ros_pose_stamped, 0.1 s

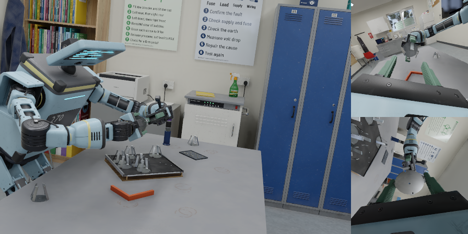R 535 -39 273, 0 100 -3, -52 2 85, 74. L 538 70 275, -1 -100 0, -87 1 -50, 66. Base. Camera 1172 -1568 649, -29 94 -20, 94 32 11
right_pose: {position: {x: 0.5352, y: -0.0390, z: 0.2729}, orientation: {x: -0.193, y: 0.689, z: 0.672, w: 0.188}}
right_gripper: {position: 0.0737}
left_pose: {position: {x: 0.5384, y: 0.0702, z: 0.2749}, orientation: {x: 0.351, y: -0.614, z: 0.611, w: 0.356}}
left_gripper: {position: 0.0656}
base: {forward: 0.0000, left: 0.0000, turn_left: 0.000}

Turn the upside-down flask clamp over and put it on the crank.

right_pose: {position: {x: 0.5380, y: -0.0265, z: 0.2753}, orientation: {x: -0.182, y: 0.681, z: 0.683, w: 0.188}}
right_gripper: {position: 0.0640}
base: {forward: 0.0000, left: -0.0002, turn_left: 0.000}
